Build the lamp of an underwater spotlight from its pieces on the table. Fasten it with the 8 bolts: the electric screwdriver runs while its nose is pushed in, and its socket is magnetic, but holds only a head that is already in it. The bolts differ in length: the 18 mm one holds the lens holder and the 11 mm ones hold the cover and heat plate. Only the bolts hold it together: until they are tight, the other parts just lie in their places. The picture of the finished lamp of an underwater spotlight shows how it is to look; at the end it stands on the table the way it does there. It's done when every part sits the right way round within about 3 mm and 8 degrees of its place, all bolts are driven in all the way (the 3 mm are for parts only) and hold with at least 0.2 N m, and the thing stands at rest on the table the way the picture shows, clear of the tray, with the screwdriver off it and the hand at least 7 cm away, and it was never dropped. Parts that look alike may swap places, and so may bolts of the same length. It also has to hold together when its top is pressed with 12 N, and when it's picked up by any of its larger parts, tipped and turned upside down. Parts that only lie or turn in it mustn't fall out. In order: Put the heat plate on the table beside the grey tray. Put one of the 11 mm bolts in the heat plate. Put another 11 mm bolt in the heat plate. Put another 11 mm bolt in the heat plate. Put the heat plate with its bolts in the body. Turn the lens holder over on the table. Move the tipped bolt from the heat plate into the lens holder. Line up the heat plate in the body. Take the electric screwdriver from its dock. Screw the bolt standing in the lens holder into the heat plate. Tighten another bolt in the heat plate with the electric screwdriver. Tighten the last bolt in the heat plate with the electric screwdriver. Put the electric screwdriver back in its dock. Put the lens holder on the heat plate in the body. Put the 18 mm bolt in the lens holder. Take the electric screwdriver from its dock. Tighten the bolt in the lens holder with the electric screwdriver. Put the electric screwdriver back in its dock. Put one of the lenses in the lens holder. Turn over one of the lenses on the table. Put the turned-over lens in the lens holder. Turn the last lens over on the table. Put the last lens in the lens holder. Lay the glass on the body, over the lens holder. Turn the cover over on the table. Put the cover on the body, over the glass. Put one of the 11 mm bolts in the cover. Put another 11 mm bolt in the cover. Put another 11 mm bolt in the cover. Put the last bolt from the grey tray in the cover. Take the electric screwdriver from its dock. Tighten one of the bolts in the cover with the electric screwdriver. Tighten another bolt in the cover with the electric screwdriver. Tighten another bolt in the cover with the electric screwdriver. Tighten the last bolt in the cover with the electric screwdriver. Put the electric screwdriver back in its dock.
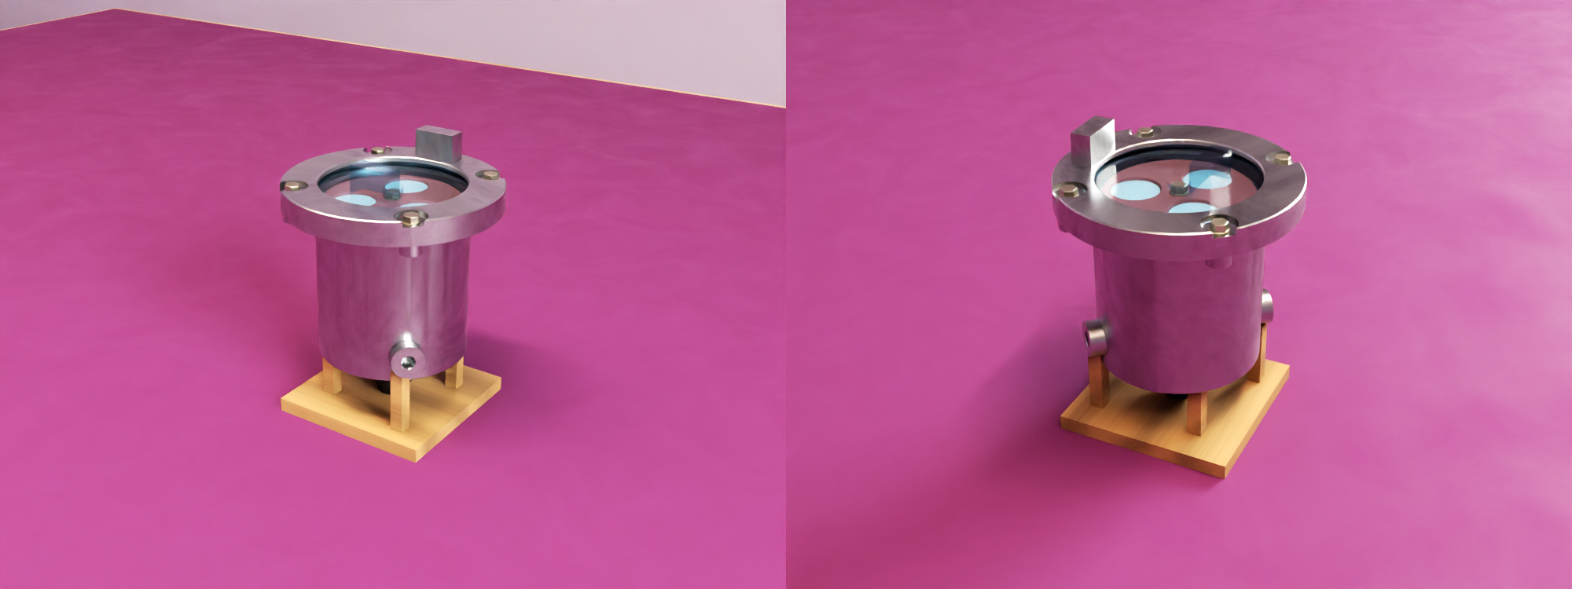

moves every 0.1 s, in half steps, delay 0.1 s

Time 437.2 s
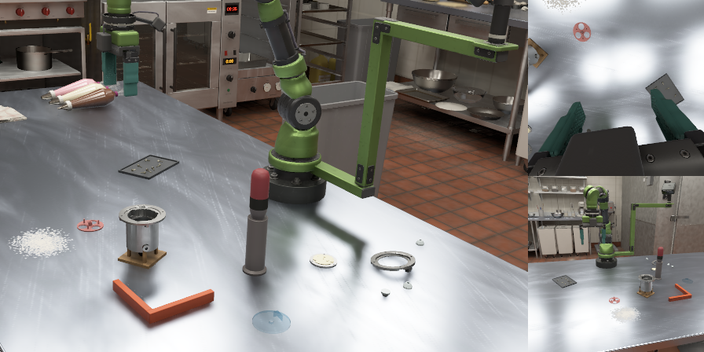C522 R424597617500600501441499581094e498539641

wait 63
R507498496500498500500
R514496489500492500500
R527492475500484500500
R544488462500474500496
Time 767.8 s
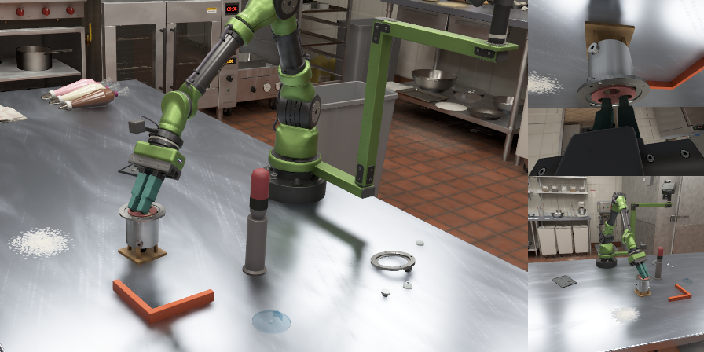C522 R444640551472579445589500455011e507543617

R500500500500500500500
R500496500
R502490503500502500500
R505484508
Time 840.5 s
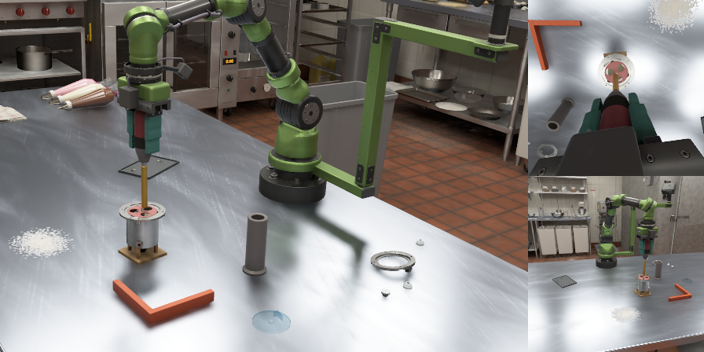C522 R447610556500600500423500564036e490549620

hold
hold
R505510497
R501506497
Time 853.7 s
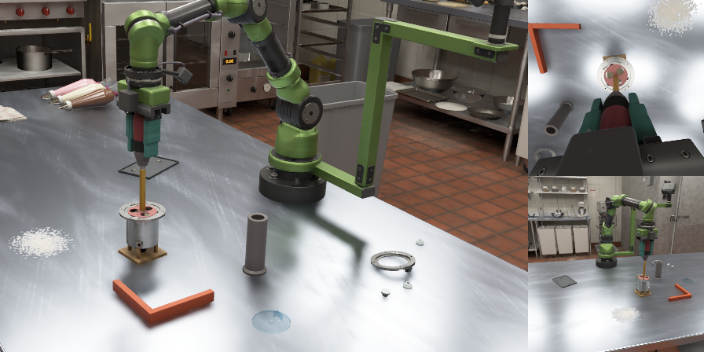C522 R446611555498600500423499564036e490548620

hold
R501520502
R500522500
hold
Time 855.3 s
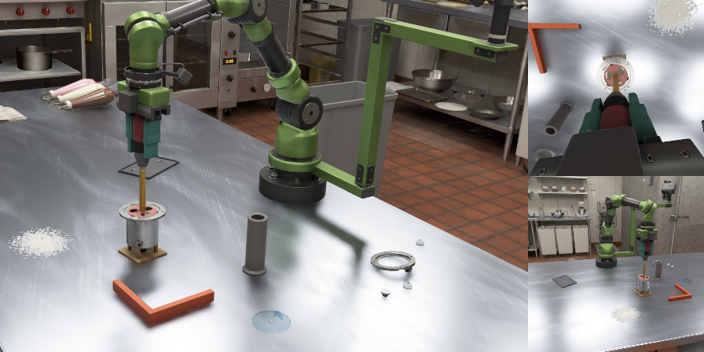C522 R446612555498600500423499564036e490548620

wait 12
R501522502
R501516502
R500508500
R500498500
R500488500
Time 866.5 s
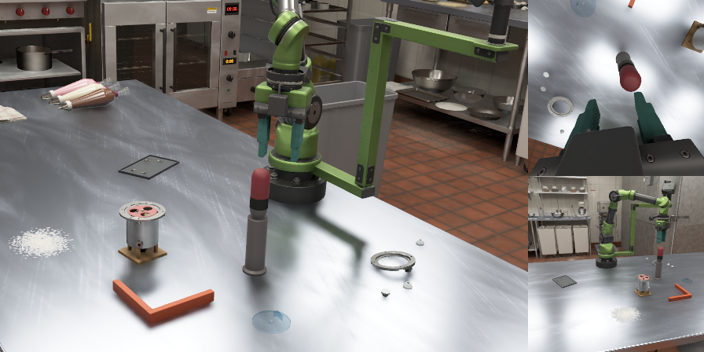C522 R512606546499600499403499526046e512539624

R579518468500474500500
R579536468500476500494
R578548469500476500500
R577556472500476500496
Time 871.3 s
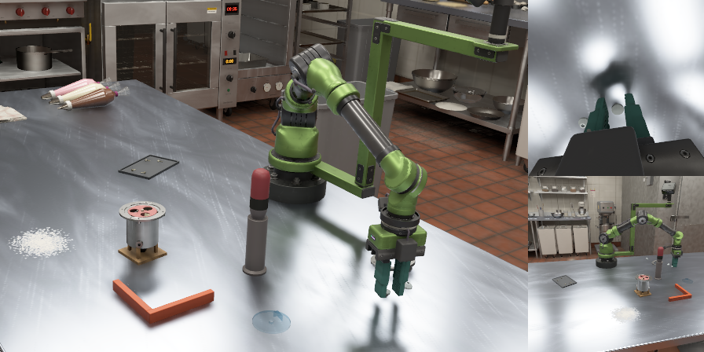C522 R565663525499600499405499469026e525571583

hold
hold
R500500500500500500487
hold
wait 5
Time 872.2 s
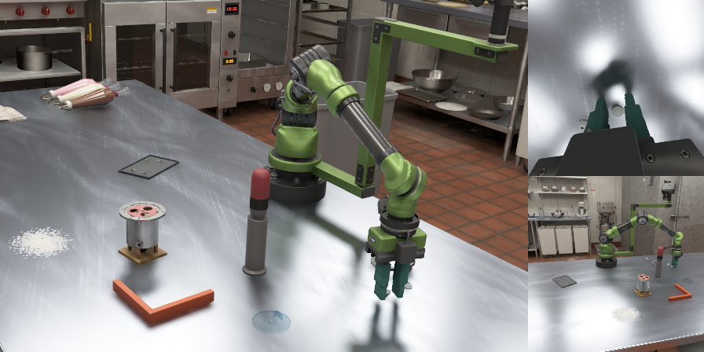C522 R565663525499600499405499469025e525572583

hold
hold
hold
R500500500500500500494
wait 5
R500498500
R498492501
R497482502
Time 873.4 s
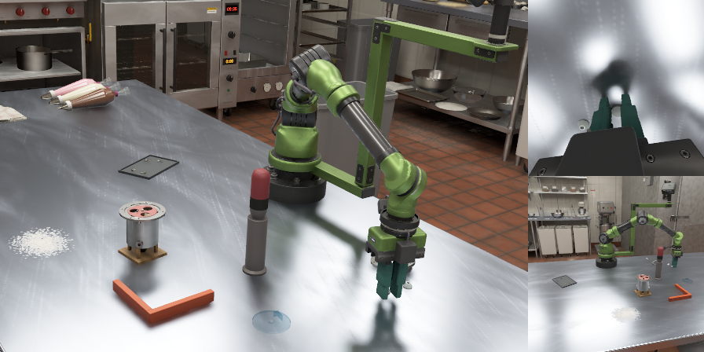C522 R565663525499600499405499469017e525572583

R493468504502502499500
R486450504502504499500
R473434506500506500500
R462424508500508500500
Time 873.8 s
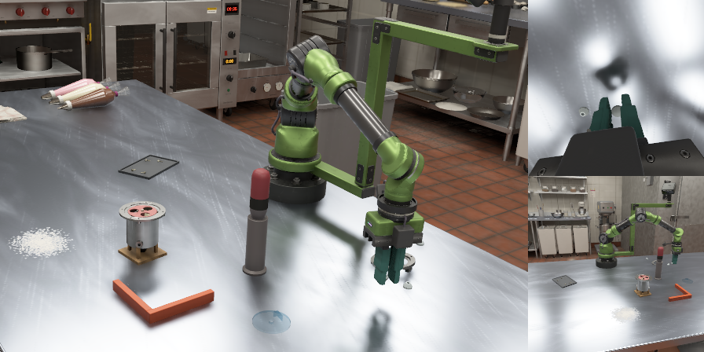C522 R562654525500600500404500471017e524568585

R454420510501510502500
R448420512501510502500
R445422511500510500500e473464539
R445422511500512500500
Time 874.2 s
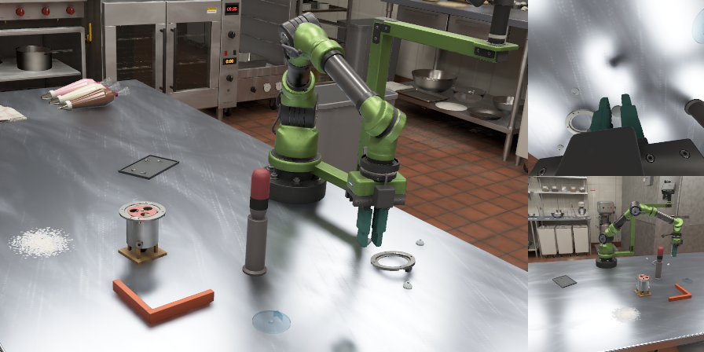C522 R552636528499600499402499478017e519558594

R445422514501512502500
R443424515501512502500
R440428515502512499500
R435434513502512499500
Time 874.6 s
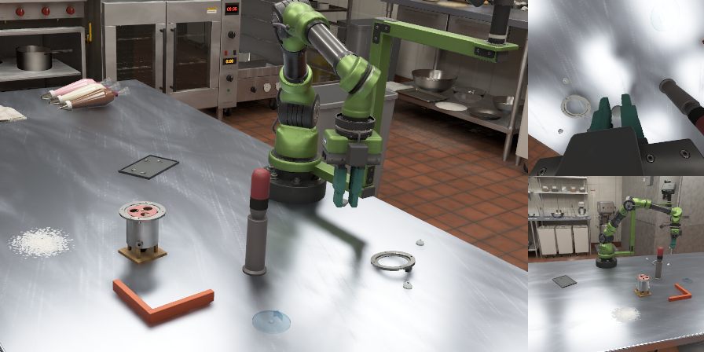C522 R537617531499600500401499489017e514549605

R430442514500514500500
R426450514500516500500
R417460515501516502500
R409468518501518502500
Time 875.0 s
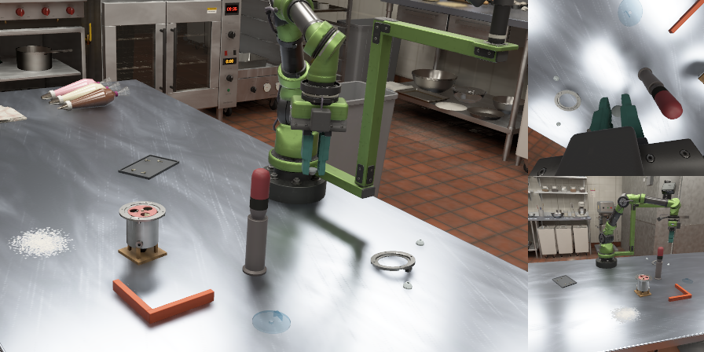C522 R523607534500600500400500499017e511546610

R407474522500520500500
R404476521500518500500
R403478522501518502500
R403480519501520502500
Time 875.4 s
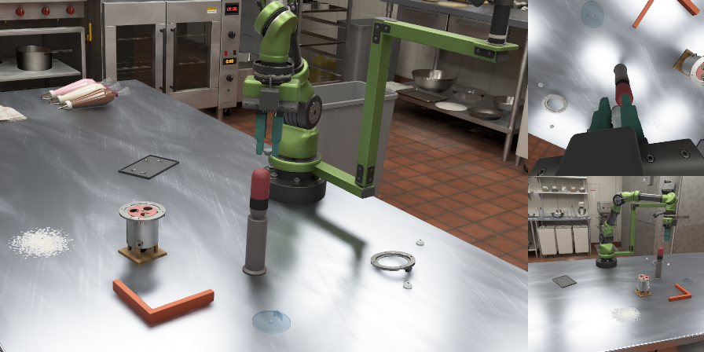C522 R502601538499600500401499513017e507543616

R406486520500520500500
R406494520500518500500
R410506520500518500500
R418522520500518500500
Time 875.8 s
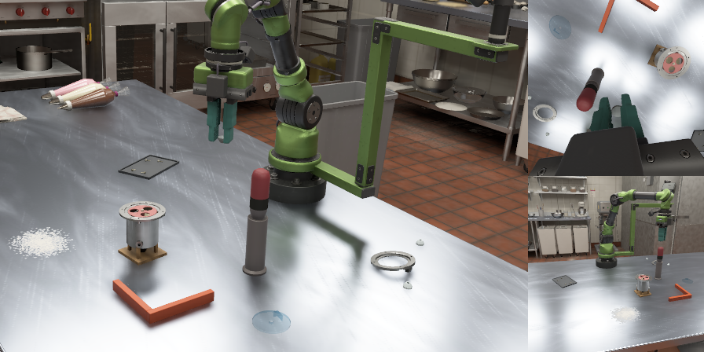C522 R481599543499600500404499527017e502544618

R425538517500516500500
R430550514501514502500
R432556515501514502500e464516499
R433562517500514500500
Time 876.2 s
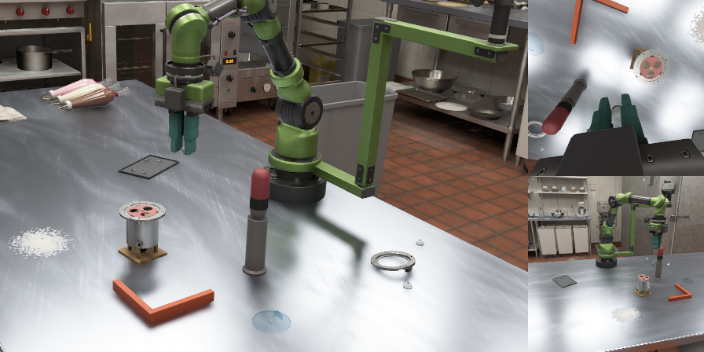C522 R465608547499600501408499539017e496546618

R433568517500514500500
R438568514498512501500
R444562512498512501500
R454548510500510500500
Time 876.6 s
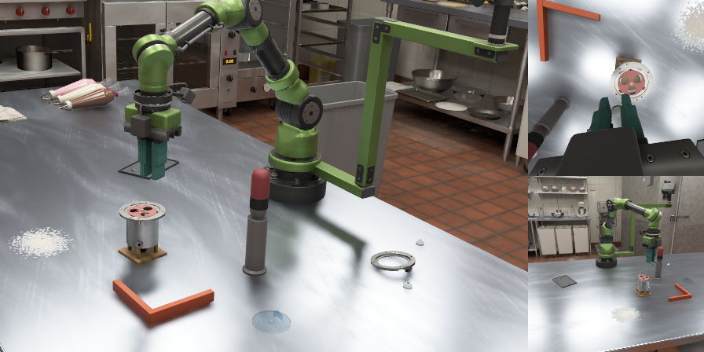C522 R449624550499600500413499549017e486552617

R468532506500506500500
R482518505
R491506501
hold
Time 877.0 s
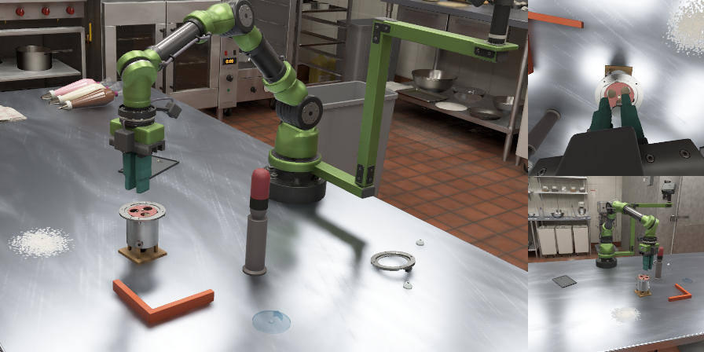C522 R444629551500600500414499551017e484555616

hold
hold
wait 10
R503508505
R505518511
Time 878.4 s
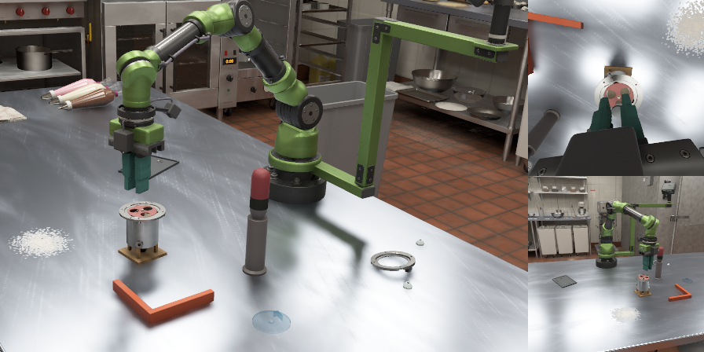C522 R444629551499600500414499551017e483555616

R508528516
R510538522
R510540522
R508536516
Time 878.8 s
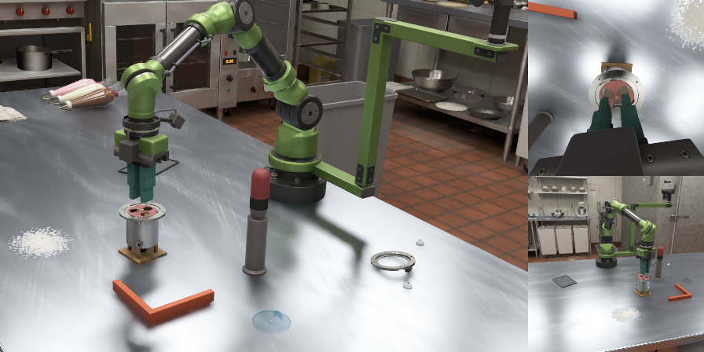C522 R446636555499600500414499551017e484553618

R505526508
R502518503
R500512500
R500506500
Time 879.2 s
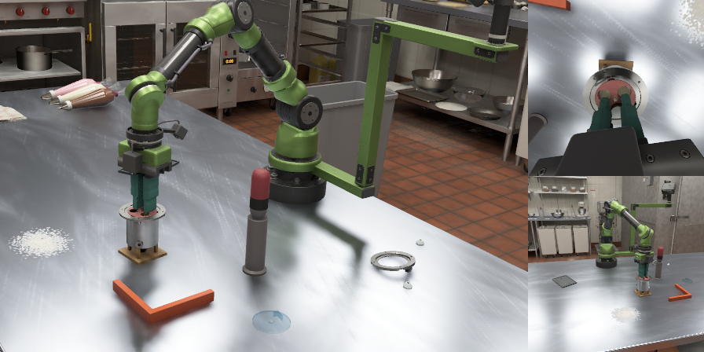C522 R447641557499600500414499551017e483553619

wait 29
R501502502500500500515
R501502502500500500504
hold
hold
hold
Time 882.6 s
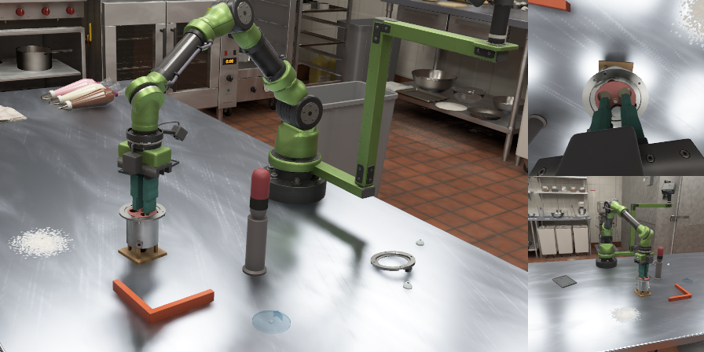C522 R447642557499600500414499551021e483554619

hold
hold
R500496500
R500490500
R505474497500498500500
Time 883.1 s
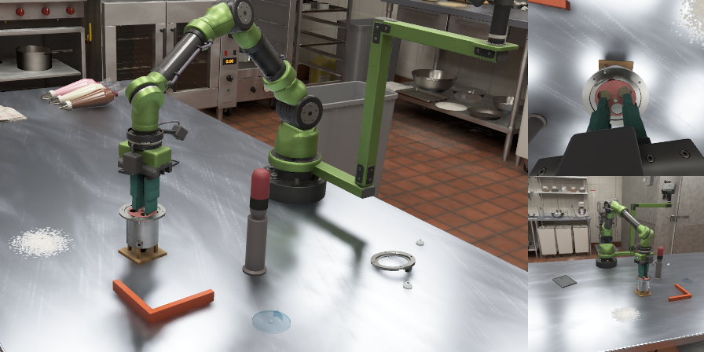C522 R447641557499600500414499551021e483553619

R514458496500494500500
R530444495500488500500
R545434492500482500500
R557428489500478500500
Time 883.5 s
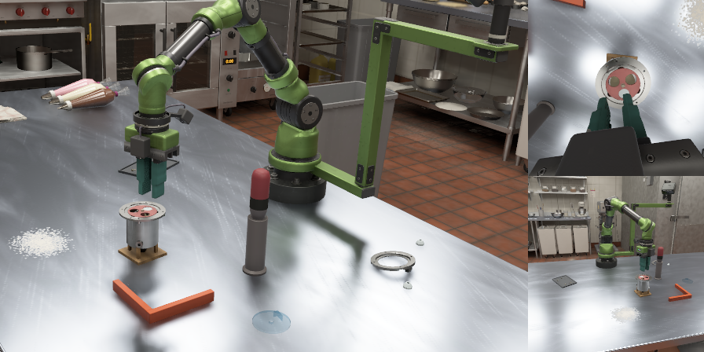C522 R453629556499600500410499544021e489549621

R565428487500474500500
R571430488502472499500
R575430487502472499500
R577434486500472500500
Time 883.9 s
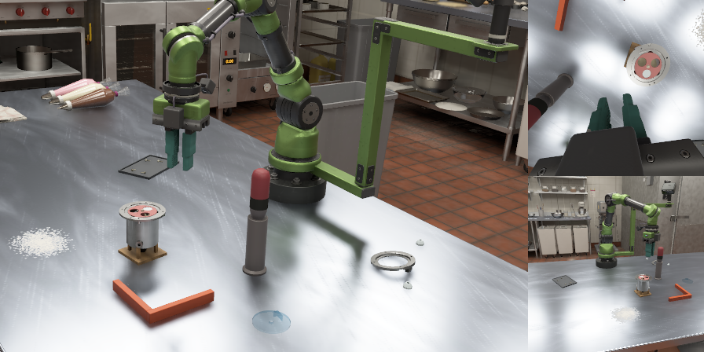C522 R466615554499600500404499527021e495544623

R578442488500472500505
R582456488500470500500
R584468486500466500500
R589484483502464499500
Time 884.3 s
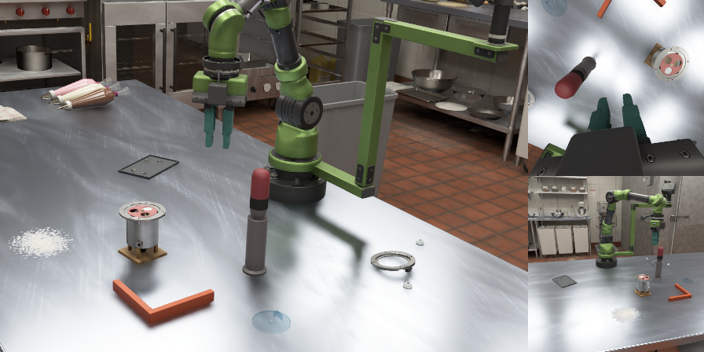C522 R484603551499600500400499504021e504540626

R595496482502464499509
R598506482500464500500
R595510482500464500500
R595512482499464498500
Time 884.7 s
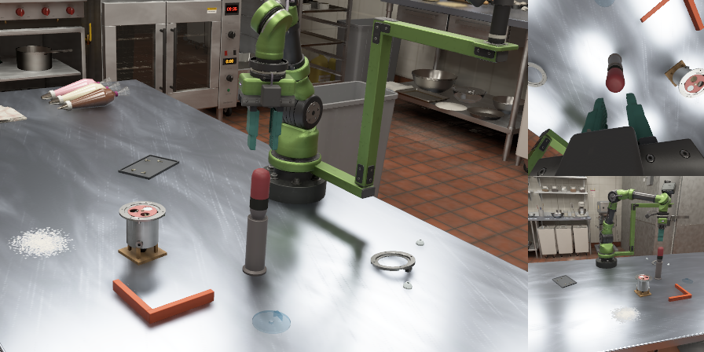C522 R505603547499600500403499476030e508539625

R597514485499462498500e504506481
R597516485500462500500
R597518485500464500500
R596528483500464500500
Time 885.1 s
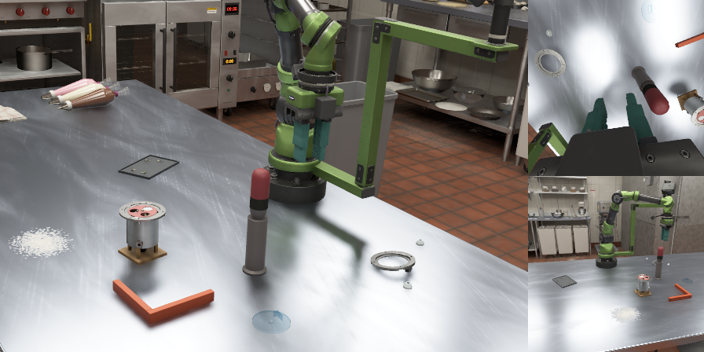C522 R527606543499600500414499449030e510541620

R592538484499466498500
R584550486499468498500
R573560488500472500500
R569568489500474500500
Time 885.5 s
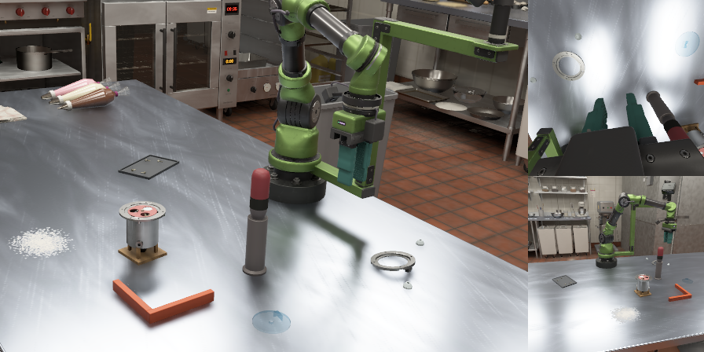C522 R546616540499600500429499429030e513545611

R566574488499474498500
R566576491499476498500
R563578491500476500500
R561578492500476500500
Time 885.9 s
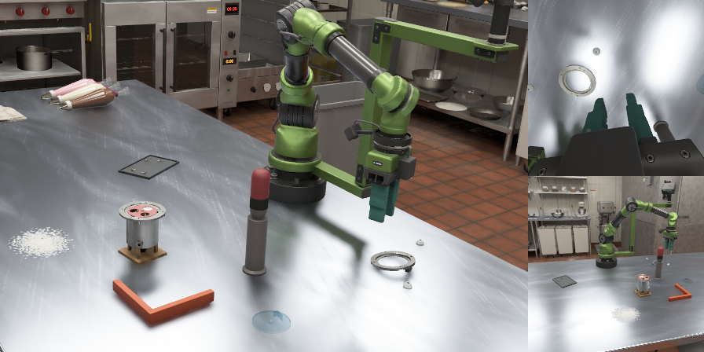C522 R561632538499600500444499417030e517552600

R560576490499476498500
R557572492499478498500
R551568494500482500500
R537552495500488500500
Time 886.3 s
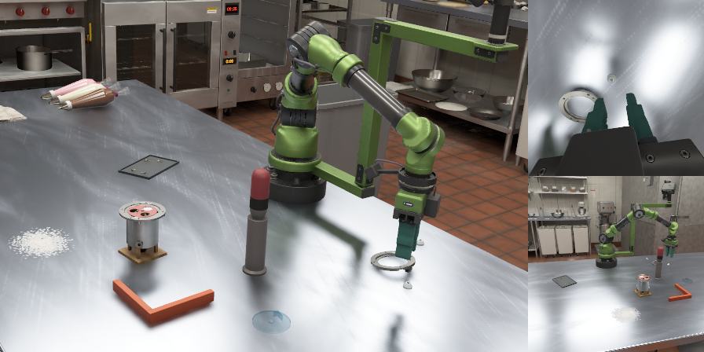C522 R575651536499600500461500408030e526564588

R524532497499492498500
R509514496
R503504498
hold
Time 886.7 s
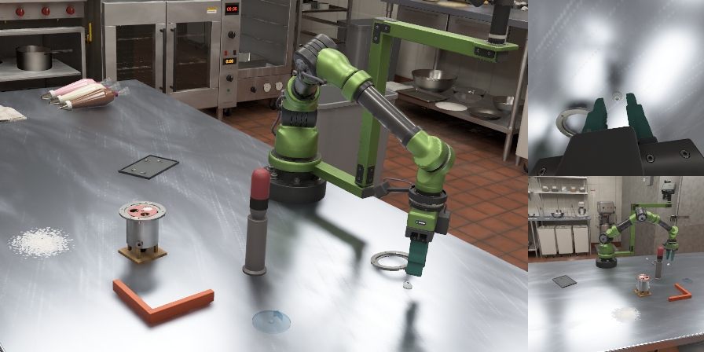C522 R579655535500600500464499407030e528567586

R500500500
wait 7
R500500500500498500500
hold
hold
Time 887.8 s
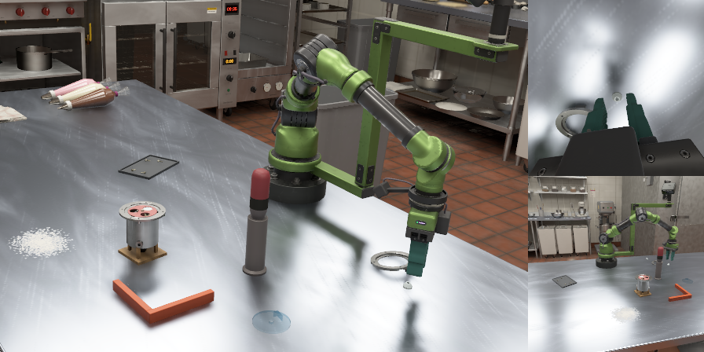C522 R579655535500600499465499406030e528567586

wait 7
R497504502500500500495
R489514505
R483524506e482506495
R478536510500502500505
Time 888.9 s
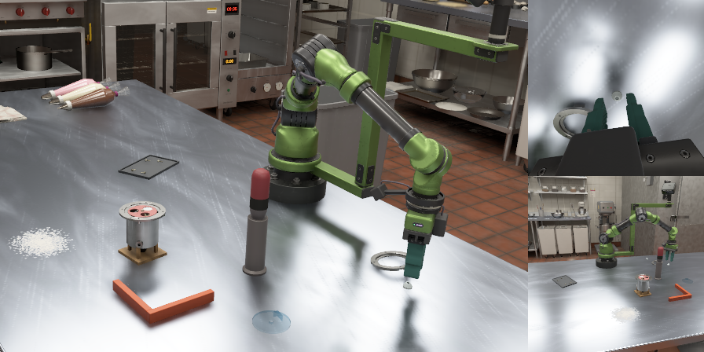C522 R577657536500600499465499406028e527567586

R480538510
R488532503
R494520499
R499510498
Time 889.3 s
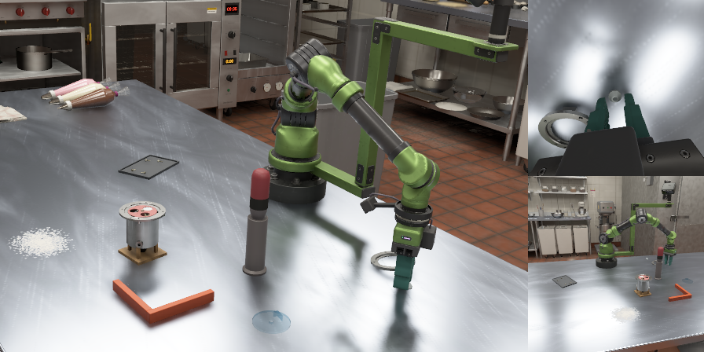C522 R573665537500600500464500407025e524570584

R500504500
hold
hold
R500504500500500500488
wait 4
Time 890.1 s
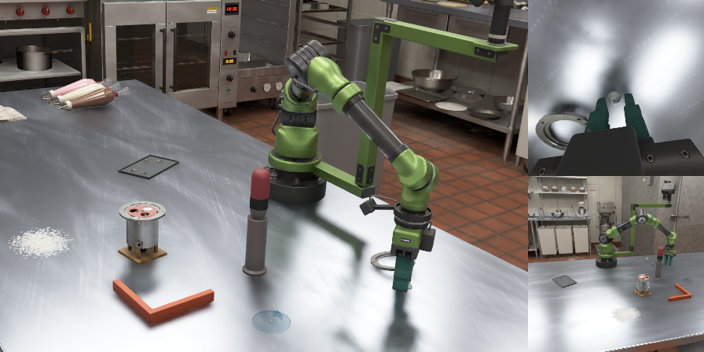C522 R573665537500600500464500407022e524570584

hold
hold
R500504500500498500493
R500504500500498500504
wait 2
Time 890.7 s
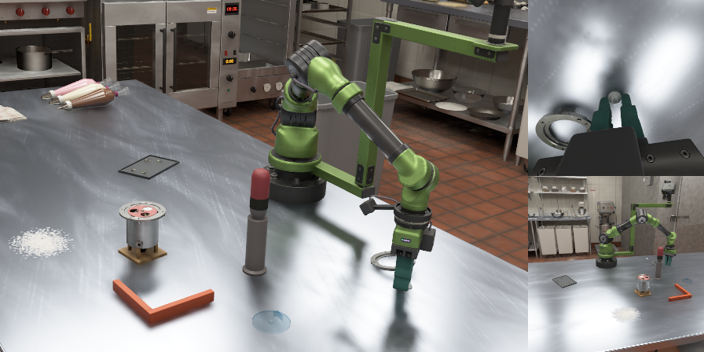C522 R573665537500600500465500406017e524570584

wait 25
R500502500
R500496500
R497486499500500504500
R486472497502498511500
R470466493507492522500
R453470490511486536500
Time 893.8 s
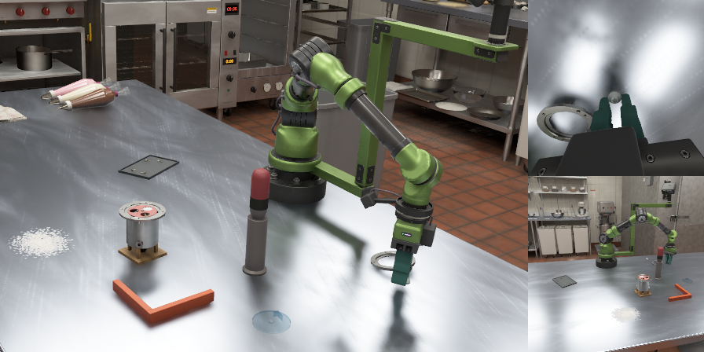C522 R570660536491600502468499405017e526568585

R441476486514484548500e543520489
R433482484516482554500e540538481
R430488483512482556500e539544480
R432492482511482557500e539544482
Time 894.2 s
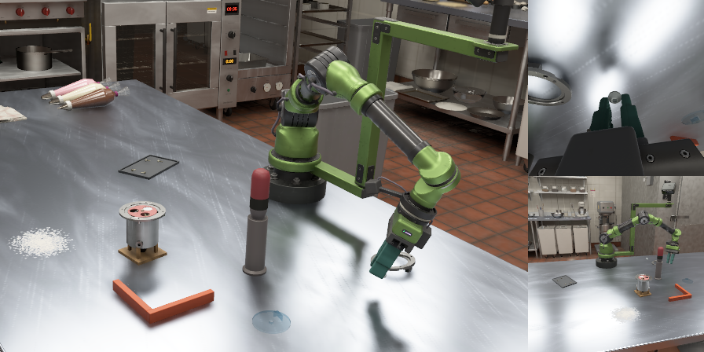C522 R556656533454588508481499402017e535574582

R430494481509480558500e537546483
R433494481507480559500e529546486
R435496480505482559500e518550484
R438502478502482556500e508554483
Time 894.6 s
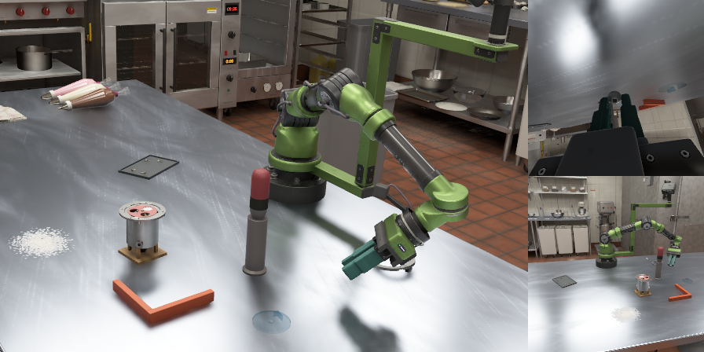C522 R543654529423563504494499400017e540582579

R445508481501482549500e504554483
R458516487499486539500e501548487
R473522491500492526500
R487522494500496512500
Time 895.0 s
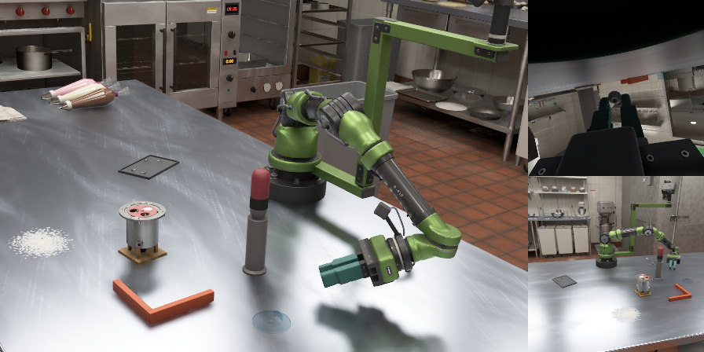C522 R532657526406535495505500400017e541593576

R496516498499498503500e497518495
R499510498
hold
R499502498
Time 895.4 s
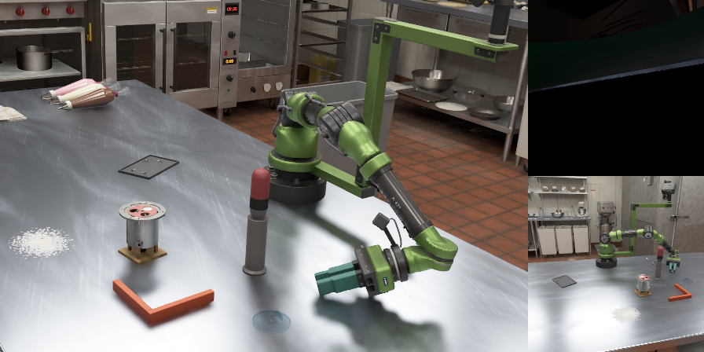C522 R531660525405532494507500400017e542597575

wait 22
R500500500500500500514
R500500500500500500511
hold
hold
hold
hold
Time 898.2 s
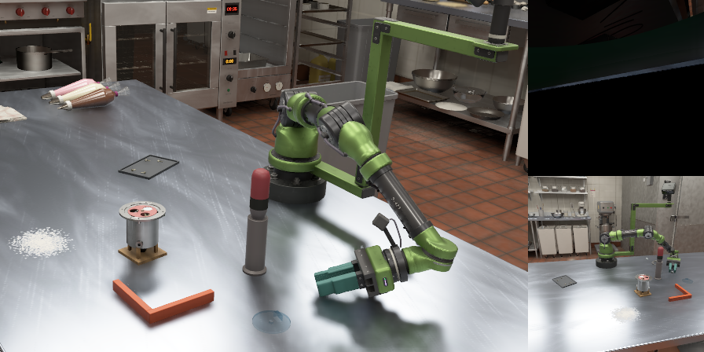C522 R531660525405532494507500400028e542598575

hold
R500496500
R500492500
R499486498500500500505
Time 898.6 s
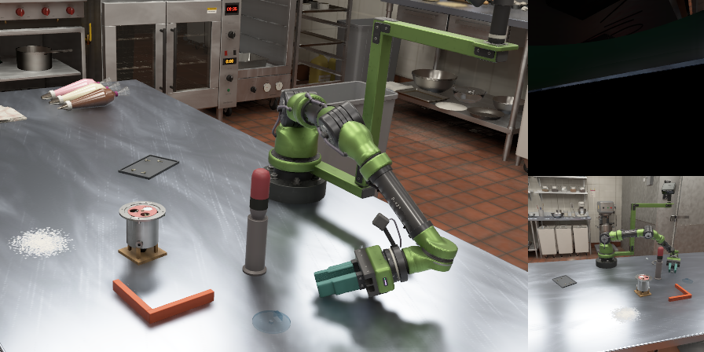C522 R531660525405532494507500400028e542597575

R498480497
R500476486500494493500
R505476471504488483500
R510484453506482472505
